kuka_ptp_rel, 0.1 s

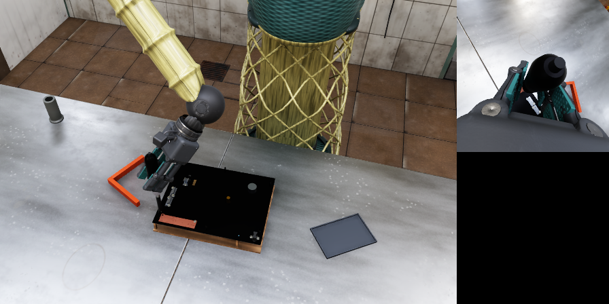R joints 116 35 36 110 62 72 -45, 773 -329 954, 38 -52 -76, -81 -59 0, 29. Torso joints 735. Base. Camera 1412 -43 1762, -68 -11 -73, -15 99 0

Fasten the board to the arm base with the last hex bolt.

PTP_REL {A1 -0.21, A2 -0.13, A3 0.00, A4 -0.14, A5 -0.08, A6 -0.07, A7 0.14}
GRIP(19.3)
